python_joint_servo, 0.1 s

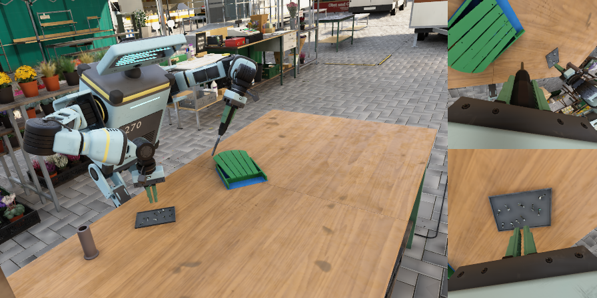R joints 134 53 -124 124 -94 67 108, 413 -249 829, 0 0 -100, -63 -78 0, 7. L joints 133 42 -97 93 -51 79 49, 500 133 1023, -22 -47 -86, 6 -88 47, 33. Torso joints 385. Base. Camera 1285 -902 1484, -56 72 -41, 81 58 -9
right.servo_j([2.345, 0.923, -2.169, 2.168, -1.646, 1.166, 1.892])
right.gripper.move(0.007)
left.servo_j([2.325, 0.728, -1.685, 1.626, -0.887, 1.379, 0.858])
left.gripper.move(0.033)
torso.move(0.385)
base.move(0.000, 0.000, 0.000)

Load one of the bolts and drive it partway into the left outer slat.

right.servo_j([2.339, 0.956, -2.146, 2.164, -1.645, 1.189, 1.659])
right.gripper.move(0.009)
left.servo_j([2.336, 0.729, -1.679, 1.626, -0.882, 1.387, 0.862])
left.gripper.move(0.000)
torso.move(0.382)
